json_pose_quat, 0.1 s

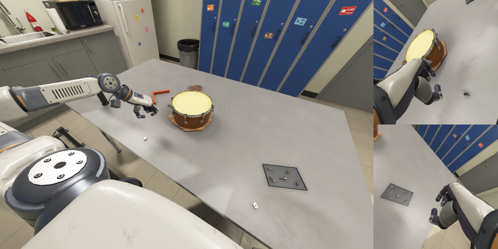R 471 -338 265, 1 -1 -100, 97 26 1, 11, tips 17 29 107, 17 66 108, 7 43 74, -10 40 66, -21 39 60. L 391 443 120, 0 1 -100, -80 60 0, 14, tips 18 -27 107, 18 -67 108, 6 -44 74, -10 -40 66, -21 -39 59. Base. Head 32 48. Camera 116 42 552, 57 36 -74, 54 -84 0
{"right": {"position": [0.471, -0.338, 0.265], "rotation": [0.008, 0.610, 0.792, 0.000], "gripper": 0.011, "thumb": [0.017, 0.029, 0.107], "index": [0.017, 0.066, 0.108], "middle": [0.007, 0.043, 0.074], "ring": [-0.010, 0.040, 0.066], "little": [-0.021, 0.039, 0.060]}, "left": {"position": [0.391, 0.443, 0.120], "rotation": [0.002, -0.445, 0.895, 0.003], "gripper": 0.014, "thumb": [0.018, -0.027, 0.107], "index": [0.018, -0.067, 0.108], "middle": [0.006, -0.044, 0.074], "ring": [-0.010, -0.040, 0.066], "little": [-0.021, -0.039, 0.059]}, "base": [0.000, 0.000, 0.000], "head": [0.566, 0.830]}

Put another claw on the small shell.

{"right": {"position": [0.471, -0.338, 0.264], "rotation": [0.008, 0.610, 0.792, -0.001], "thumb": [0.017, 0.028, 0.106], "index": [0.017, 0.065, 0.108], "ring": [-0.010, 0.040, 0.065]}, "left": {"position": [0.352, 0.441, 0.087], "rotation": [-0.002, -0.374, 0.928, 0.003], "thumb": [0.018, -0.026, 0.107]}}
